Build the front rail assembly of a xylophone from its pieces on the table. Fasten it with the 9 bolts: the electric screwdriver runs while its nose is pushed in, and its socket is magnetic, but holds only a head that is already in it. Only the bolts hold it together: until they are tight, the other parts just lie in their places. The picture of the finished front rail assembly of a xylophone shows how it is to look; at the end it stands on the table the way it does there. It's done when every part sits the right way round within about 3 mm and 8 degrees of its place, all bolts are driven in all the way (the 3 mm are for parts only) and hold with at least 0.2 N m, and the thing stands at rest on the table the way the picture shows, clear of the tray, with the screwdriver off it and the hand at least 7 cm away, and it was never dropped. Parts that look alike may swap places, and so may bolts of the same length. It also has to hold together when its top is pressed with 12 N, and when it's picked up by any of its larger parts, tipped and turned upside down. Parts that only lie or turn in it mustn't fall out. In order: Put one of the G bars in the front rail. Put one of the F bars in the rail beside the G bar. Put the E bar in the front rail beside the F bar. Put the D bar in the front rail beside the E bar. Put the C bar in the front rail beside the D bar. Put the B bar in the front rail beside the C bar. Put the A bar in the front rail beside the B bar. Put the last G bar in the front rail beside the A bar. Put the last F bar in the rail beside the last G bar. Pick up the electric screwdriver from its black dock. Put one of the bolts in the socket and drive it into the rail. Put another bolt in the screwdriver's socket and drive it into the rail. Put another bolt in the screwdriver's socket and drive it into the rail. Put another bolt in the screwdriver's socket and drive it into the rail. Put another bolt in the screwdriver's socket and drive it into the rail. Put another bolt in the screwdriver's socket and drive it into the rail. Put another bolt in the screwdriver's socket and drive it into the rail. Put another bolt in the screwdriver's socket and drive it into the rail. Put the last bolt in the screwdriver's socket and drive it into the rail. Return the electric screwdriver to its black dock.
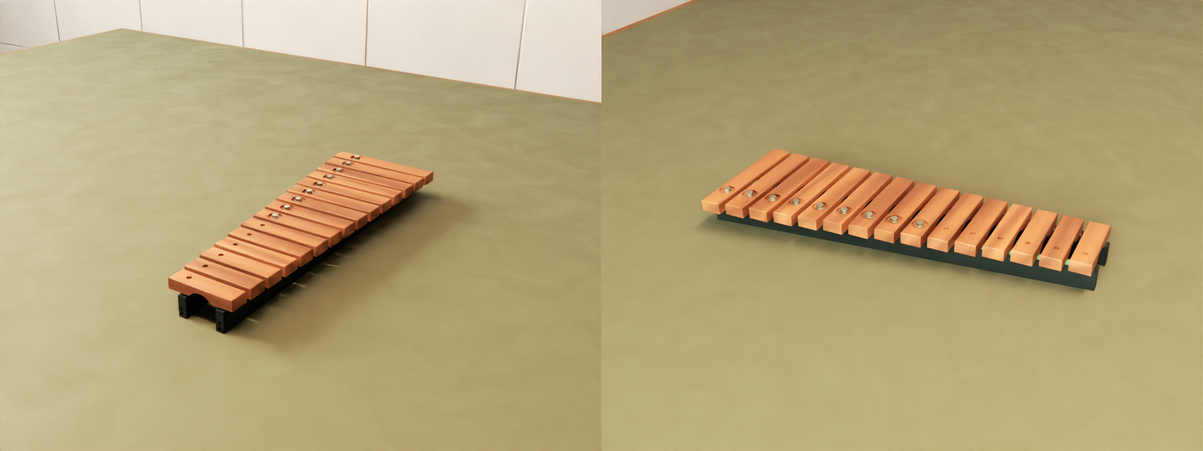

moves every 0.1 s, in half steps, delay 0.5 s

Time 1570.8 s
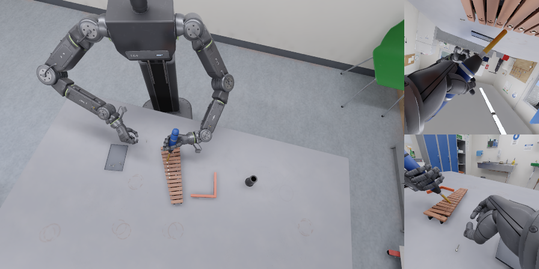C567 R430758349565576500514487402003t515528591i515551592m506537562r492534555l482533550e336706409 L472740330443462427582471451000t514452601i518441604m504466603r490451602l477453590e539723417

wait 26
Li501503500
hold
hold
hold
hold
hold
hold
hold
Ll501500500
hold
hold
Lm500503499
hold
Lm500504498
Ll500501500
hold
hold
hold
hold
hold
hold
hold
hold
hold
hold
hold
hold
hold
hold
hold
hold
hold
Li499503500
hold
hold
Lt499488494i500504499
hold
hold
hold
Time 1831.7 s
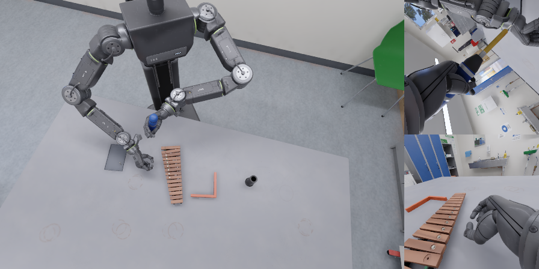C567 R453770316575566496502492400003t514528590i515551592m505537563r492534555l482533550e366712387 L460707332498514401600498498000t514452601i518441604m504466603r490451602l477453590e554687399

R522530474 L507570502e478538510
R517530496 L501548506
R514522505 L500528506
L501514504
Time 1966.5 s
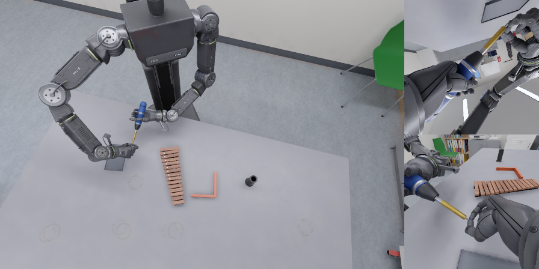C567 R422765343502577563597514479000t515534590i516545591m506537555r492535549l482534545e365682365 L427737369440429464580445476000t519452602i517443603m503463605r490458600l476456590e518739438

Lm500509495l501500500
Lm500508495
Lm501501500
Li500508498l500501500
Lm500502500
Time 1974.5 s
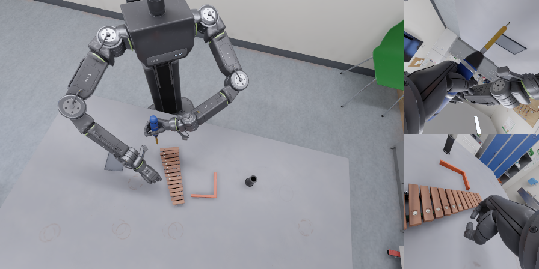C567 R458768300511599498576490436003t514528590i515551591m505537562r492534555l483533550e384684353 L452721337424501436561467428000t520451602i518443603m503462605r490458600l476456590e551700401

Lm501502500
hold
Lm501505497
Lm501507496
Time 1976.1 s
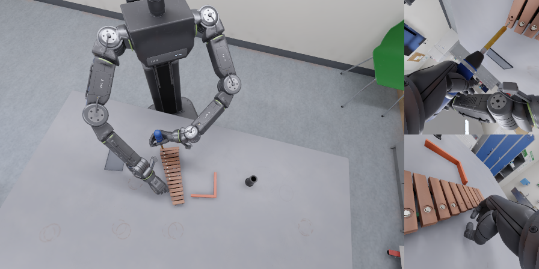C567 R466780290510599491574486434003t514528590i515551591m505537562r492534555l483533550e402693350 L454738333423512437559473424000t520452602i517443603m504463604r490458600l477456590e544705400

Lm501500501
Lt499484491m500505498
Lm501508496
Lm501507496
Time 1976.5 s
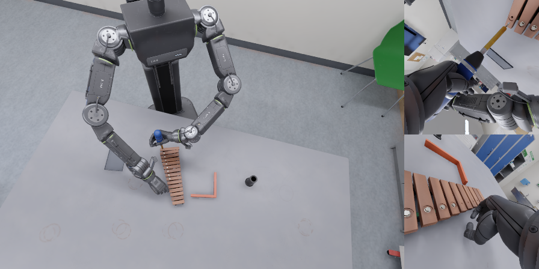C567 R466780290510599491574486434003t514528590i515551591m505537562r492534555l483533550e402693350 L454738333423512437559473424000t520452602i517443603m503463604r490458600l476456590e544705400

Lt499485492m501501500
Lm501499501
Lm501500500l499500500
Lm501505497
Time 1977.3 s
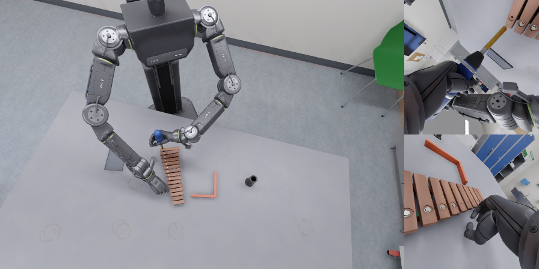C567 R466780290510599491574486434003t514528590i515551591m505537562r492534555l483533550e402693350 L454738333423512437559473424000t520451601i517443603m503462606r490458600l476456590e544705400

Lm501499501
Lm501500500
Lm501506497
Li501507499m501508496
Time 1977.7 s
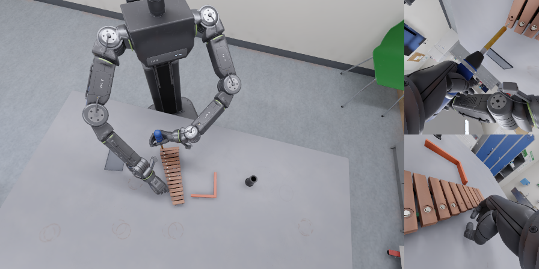C567 R466780290510599491574486434003t514528590i515551591m505537562r492534555l483533550e402693350 L454738333423512437559473424000t520451601i517443603m503464604r490458600l475456590e544705400

hold
Li500507498m500505497l501501500
Li500508498m500501500
Lm500500501
Lm500499501
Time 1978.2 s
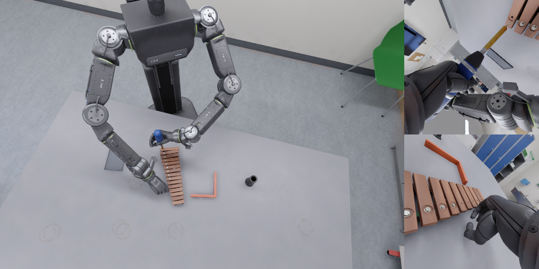C567 R466780290510599491574486434003t514528590i515551591m505537562r492534555l483533550e402693350 L454738333423512437559473424000t520451601i517443603m504461605r490458600l476455590e544705400

Lm501502499
Lm501505498
Lm501505497
hold
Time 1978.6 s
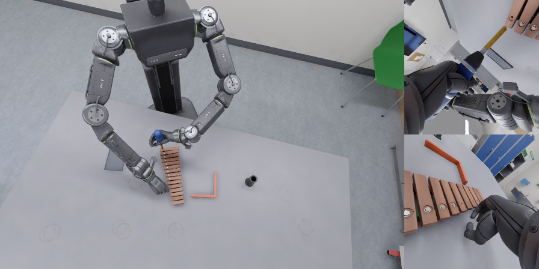C567 R466780290510599491574486434003t514528590i515551591m505537562r492534555l483533550e402693350 L454738333423512437559473424000t520451601i518443603m503464604r490458600l476456591e544705400

Lm501503498
Lm501501500
hold
Lm501503499l499500500
Lm501505497
Lm501506497
Ll501500500
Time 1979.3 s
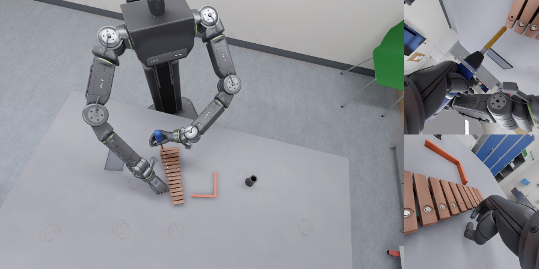C567 R466780290510599491574486434003t514528590i515551591m505537562r492534555l483533550e402693350 L454738333423512437559473424000t520451601i518443603m503463604r490458600l476456591e544705400

hold
Lm500506497l501501500
Lm500507496
hold
Lm500503499
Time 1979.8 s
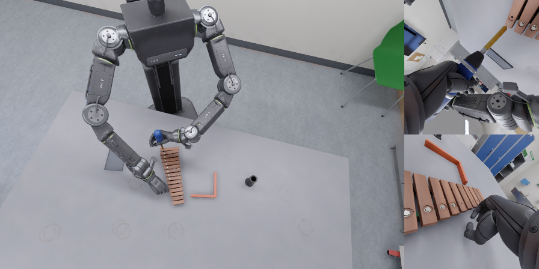C567 R466780290510599491574486434003t514528590i515551591m505537562r492534555l483533550e402693350 L454738333423512437559473424000t520451601i518443603m504463605r490458600l475455591e544705400

Lm500500501
hold
hold
Lm501505497
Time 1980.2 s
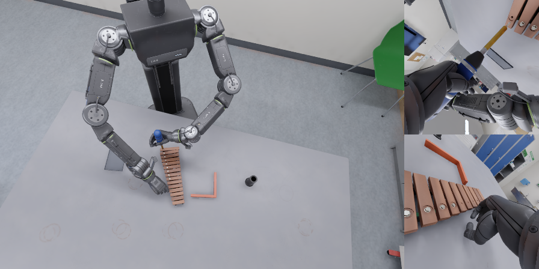C567 R466780290510599491574486434003t514528590i515551591m505537562r492534555l483533550e402693350 L454738333423512437559473424000t520451602i518443603m504463605r490458600l476455591e544705400

Ll501500499
hold
Ll501501499
Lm500503499l501502500
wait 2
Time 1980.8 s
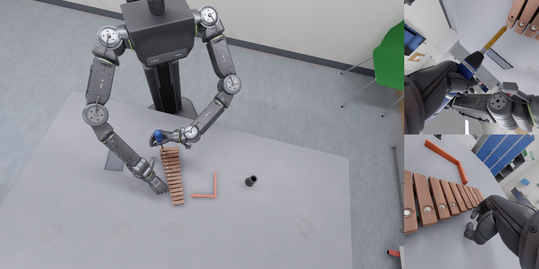C567 R466780290510599491574486434003t514528590i515551591m505537562r492534555l483533550e402693350 L454738333423512437559473424000t520451601i518443603m503462606r490458600l476456591e544705400

Lm501503499l500500499
Lm501502499l500499500
Lm501503499
Lm501504498l500501500
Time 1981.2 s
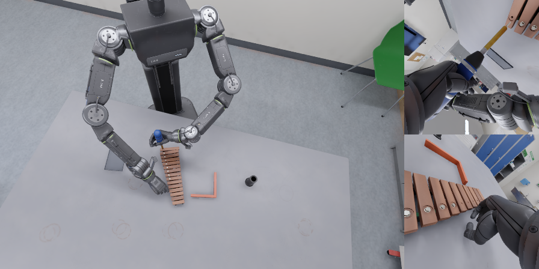C567 R466780290510599491574486434003t514528590i515551591m505537562r492534555l483533550e402693350 L454738333423512437559473424000t520451601i518443603m503463605r490458600l477456590e544705400

Lm501505498
Li499507498
Lm501505497
Ll501500500
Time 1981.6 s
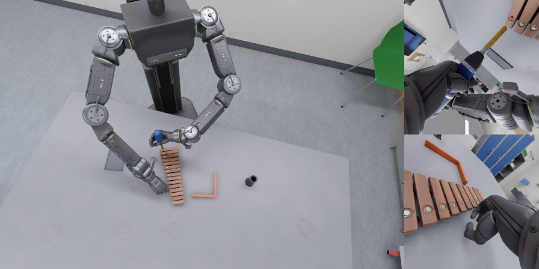C567 R466780290510599491574486434003t514528590i515551591m505537562r492534555l483533550e402693350 L454738333423512437559473424000t520451601i518443603m503462605r490458600l477456590e544705400

Li500508498m500506496
Lm500507496
Lm499508495
Ll500501500
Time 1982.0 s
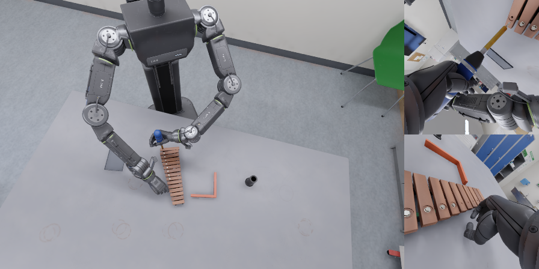C567 R466780290510599491574486434003t514528590i515551591m505537562r492534555l483533550e402693350 L454738333423512437559473424000t520451601i517443603m504463605r490458600l476456590e544705400

Lm500502500
hold
hold
Ll500499500
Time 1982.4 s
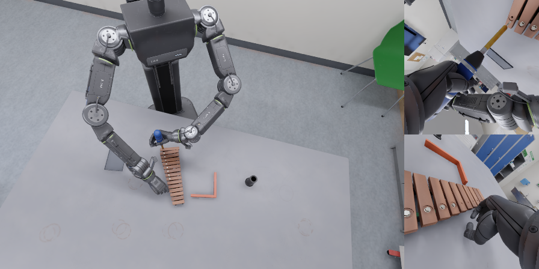C567 R466780290510599491574486434003t514528590i515551591m505537562r492534555l483533550e402693350 L454738333423512437559473424000t520451602i517443603m504464604r490458600l477456590e544705400

Lm500504498
hold
Ll500501500
Lm501501500
hold
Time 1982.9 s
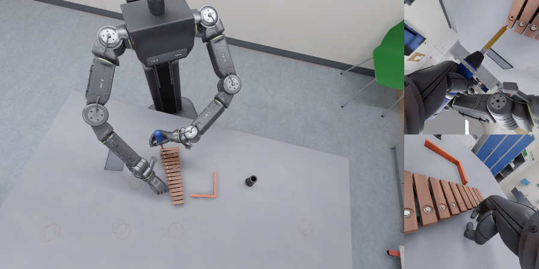C567 R466780290510599491574486434003t514528590i515551591m505537562r492534555l483533550e402693350 L454738333423512437559473424000t520451601i517443603m504463605r490458600l476456590e544705400

hold
Lm501505497
Lm501507496
hold
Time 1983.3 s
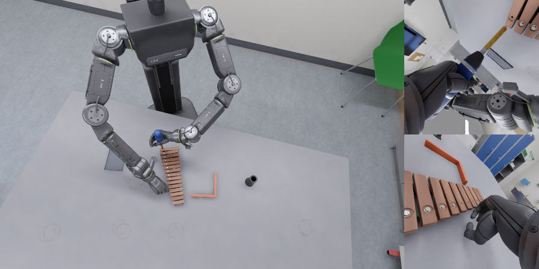C567 R466780290510599491574486434003t514528590i515551591m505537562r492534555l483533550e402693350 L454738333423512437559473424000t520451601i517443603m503463604r490458600l476455590e544705400

hold
L503498503
L507500504m500504498
L512502505502500501500
L512502505
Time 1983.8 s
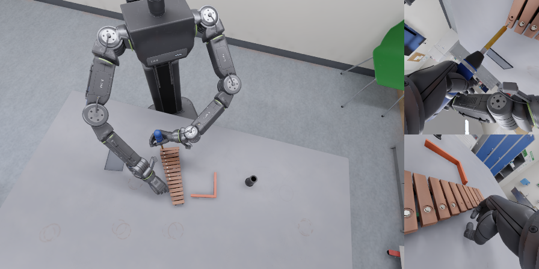C567 R466780290510599491574486434003t514528590i515551591m505537562r492534555l483533550e402693350 L454738333423512437559473424000t520451602i517443603m504463604r490458600l476456590e544705400

L510502506m500503499
L505502505500500500500m500502500
L503504503
L501504504m501502500
L501502504m501503498
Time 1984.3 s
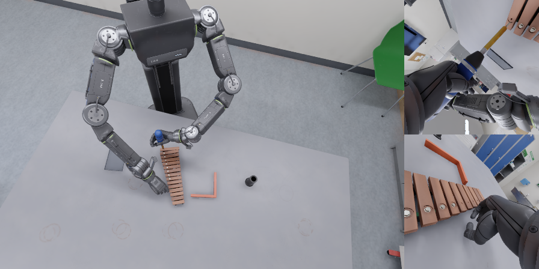C567 R466780290510599491574486434003t514528590i515551591m505537562r492534555l483533550e402693350 L455738333423512437559474424000t520451602i517443603m504464604r490458600l476456590e544705400

Li500507499m501504498
Lm501506497
hold
hold
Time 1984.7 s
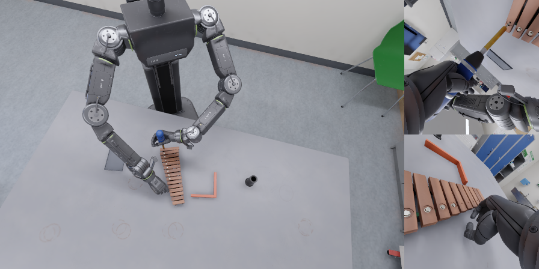C567 R466780290510599491574486434003t514528590i515551591m505537562r492534555l483533550e402693350 L456739333423511437559474424000t520451602i517443603m503462605r490458600l476456590e544706401

Lm500507496
Lm500508495l501500500
Lm500507496
Lm500502500
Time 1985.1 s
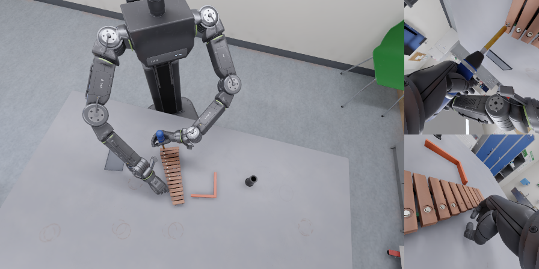C567 R466780290510599491574486434003t514528590i515551591m505537562r492534555l483533550e402693350 L456740333423511437559474424000t520451601i517443603m504462605r490458600l476456590e544706401

Li500508498m500499502l500501500
Lm500500501
Lm501503498
Lm501506496
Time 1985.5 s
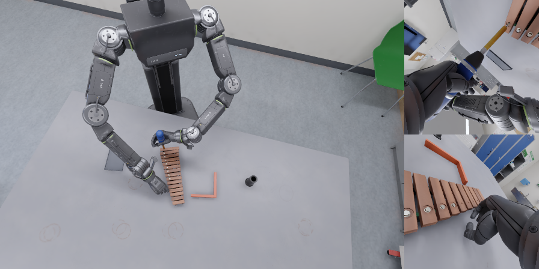C567 R466780290510599491574486434003t514528590i515551591m505537562r492534555l483533550e402693350 L456740333423511437559474424000t520451602i517443603m504465603r490458600l476456590e544706401

Ll501500500
hold
Lm500502499
Lm500501500
Ll500501499
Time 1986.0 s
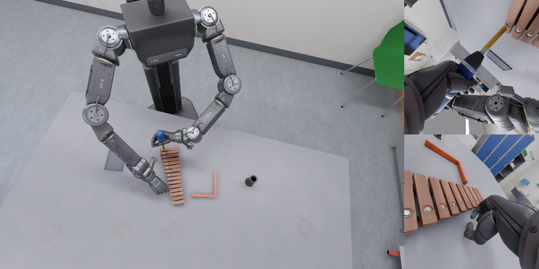C567 R466780290510599491574486434003t514528590i515551591m505537562r492534555l483533550e402693350 L456740333423511437559474424000t520451602i517443603m503462605r490458600l476456591e544706401

Lm501501500
Lm501502499
Lm501504498
Lm501506497
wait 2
Lm500507496
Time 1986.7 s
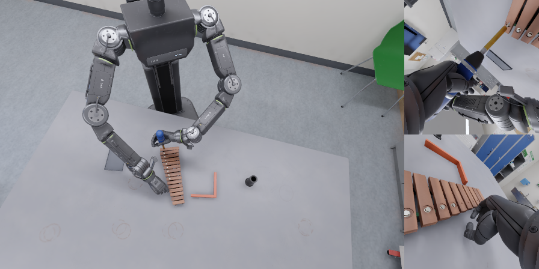C567 R466780290510599491574486434003t514528590i515551591m505537562r492534555l483533550e402693350 L456740333423511437559474424000t520451601i517443603m503462605r490458600l476456590e544706401

L500498502m500508496
L500500502m500507496
L499502502m500501500
L498502500m500499501
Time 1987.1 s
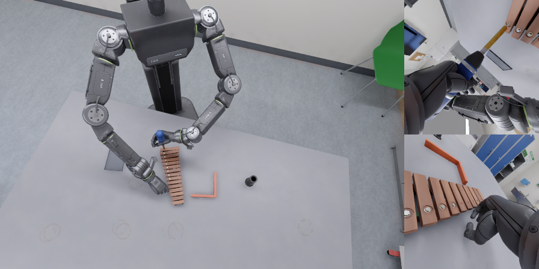C567 R466780290510599491574486434003t514528590i515551591m505537562r492534555l483533550e402693350 L456740333423511437559474424000t520451602i517443603m505463605r490458600l476456590e544706401

L496502501
L496500501m500503499
L496500501m501505498
L499500502l499500500
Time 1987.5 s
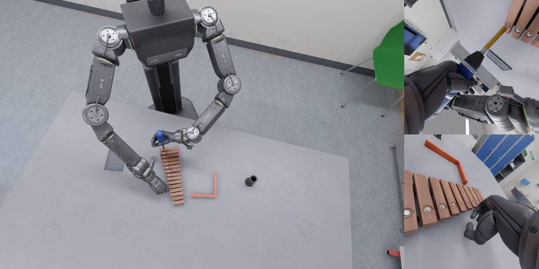C567 R466780290510599491574486434003t514528590i515551591m505537562r492534555l483533550e402693350 L456740333423511437559474424000t520451602i517443603m503465603r490458600l476456590e544706401

L500502502m501503498
L501502504m501505497
L501502504
Lm500505498l501500500
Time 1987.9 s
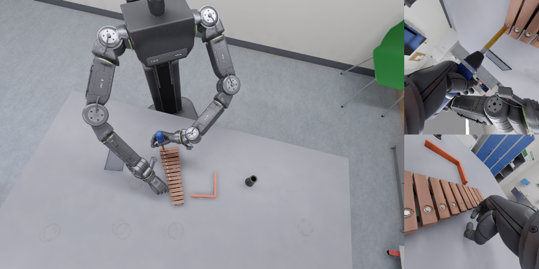C567 R466780290510599491574486434003t514528590i515551591m505537562r492534555l483533550e402693350 L455741333423511437559474424000t520451601i517443603m503462605r490458600l476456590e543707401

Lm500508496
Li501507498
Lm500501500l501501500
Lm500498502
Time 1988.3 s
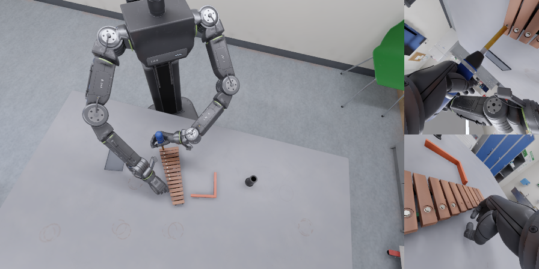C567 R466780290510599491574486434003t514528590i515551591m505537562r492534555l483533550e402693350 L455742333423511437559474424000t520451602i517443603m504463604r490458600l475456590e542707401

hold
Lm501503499
Lm501506497
Lm501507496
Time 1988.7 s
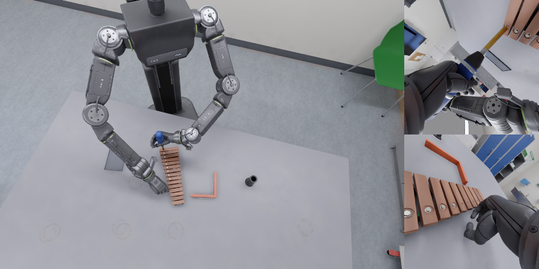C567 R466780290510599491574486434003t514528590i515551591m505537562r492534555l483533550e402693350 L455742333423512437559474424000t519452602i517443603m503465603r490458600l476455590e542707401

hold
Lm501503499
Lm501501500
hold
Lm501504498
Lm501506497
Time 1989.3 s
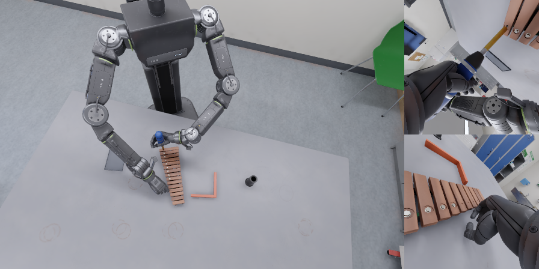C567 R466780290510599491574486434003t514528590i515551591m505537562r492534555l483533550e402693350 L455742333423512437559474424000t519451602i518443603m503462605r490458600l476456590e542707401

hold
Lm501506497
hold
Lm500507496
Lm500510494
Ll501500500
Lm500507496
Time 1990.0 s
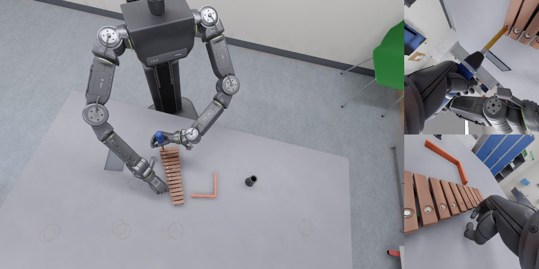C567 R466780290510599491574486434003t514528590i515551591m505537562r492534555l483533550e402693350 L455742333423512437559474424000t519452602i518443603m504463605r490458600l476456590e542707401

Lm500500501
Lt500484491m500498502l501501500
hold
L500496502m501504498
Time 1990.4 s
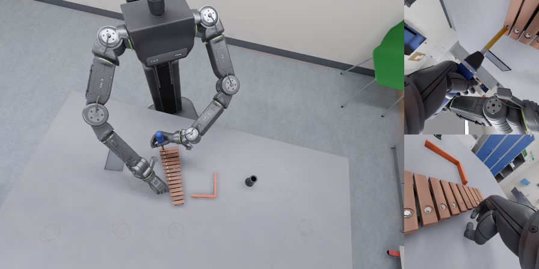C567 R466780290510599491574486434003t514528590i515551591m505537562r492534555l483533550e402693350 L455742333423512437559474424000t519452602i518443603m505464604r490458600l476456590e542707401

L500494502t500485492m501507496
L500492502
Lm500508496
L499494504m500506497
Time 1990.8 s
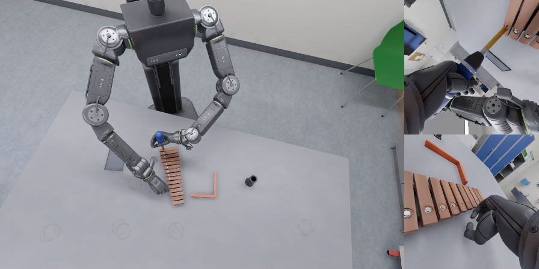C567 R466780290510599491574486434003t514528590i515551591m505537562r492534555l483533550e402693350 L455742333423512437559474424000t520451601i518443603m503463605r490458600l477456590e542707401

L499496504m500504498
L499500504m500503499
hold
L500502502m500503499
hold
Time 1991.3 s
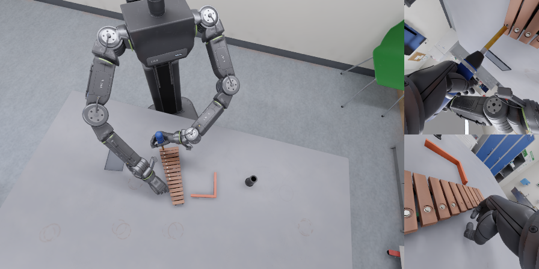C567 R466780290510599491574487434003t514528590i515551591m505537562r492534555l483533550e402693350 L455741332423512437559474424000t520451601i518443603m504464604r490458600l477456590e542707401

Lm500503499
Lm501502499
Ll499500500
hold
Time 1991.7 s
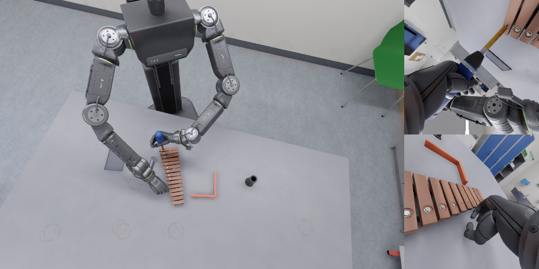C567 R466780290510599491574486434003t514528590i515551591m505537562r492534555l483533550e402693350 L455741333423511437559474424000t520451601i518443603m504463605r490458600l477456590e542707401

Lm500506497
Ll501499500
Lm501505498
Lm501500500l501500500
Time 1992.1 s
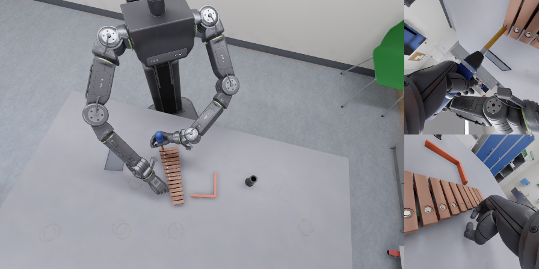C567 R466780290510599491574486434003t514528590i515551591m505537562r492534555l483533550e402693350 L455742333423512437559474424000t520451601i518443603m503463605r490458600l477456590e542707401

Lm501501500l501501500
Lm500506497
hold
hold
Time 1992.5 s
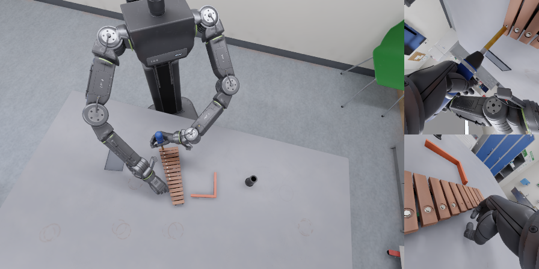C567 R466780290510599491574486434003t514528590i515551591m505537562r492534555l483533550e402693350 L455742333423512437559474424000t520451601i518443603m503464604r490458600l476456590e542707401

hold
hold
hold
hold
hold
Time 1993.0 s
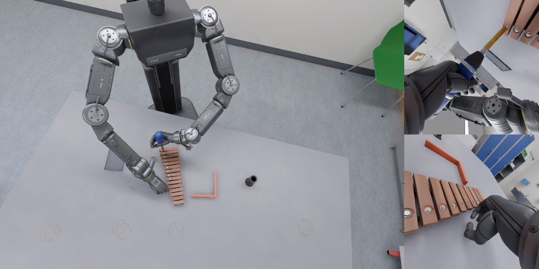C567 R466780290510599491574486434003t514528590i515551591m505537562r492534555l483533550e402693350 L455742333423512437559474424000t520451601i518443603m504463605r490458600l477456590e542707401

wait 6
L501498504
L503494503
L503492503
hold
hold
hold
L500500502
L500502502
L500502502
hold
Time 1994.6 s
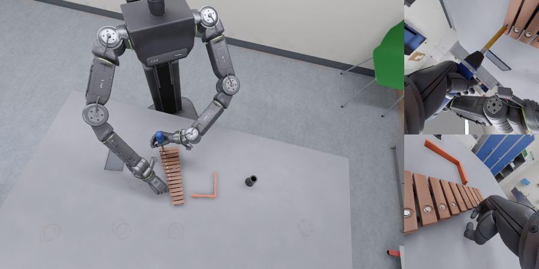C567 R466780290510599491574487434003t514528590i515551591m505537562r492534555l483533550e402693350 L455741333423512437559474424000t520451601i518443603m504463605r490458600l477456590e542707401

hold
L501498504
hold
hold
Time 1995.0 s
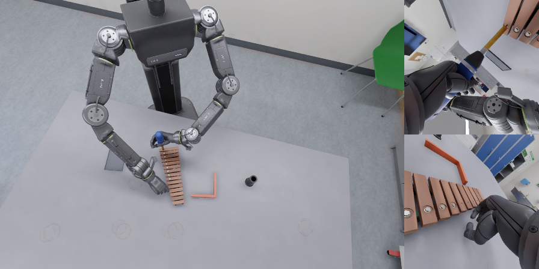C567 R466780290510599491574486434003t514528590i515551591m505537562r492534555l483533550e402693350 L455742332423511437559474424000t520451601i518443603m504463605r490458600l477456590e542707401

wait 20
L501500504
L501502504
L500504502
L502504501t500484491
L502504501
hold
L501502504t499485492
hold
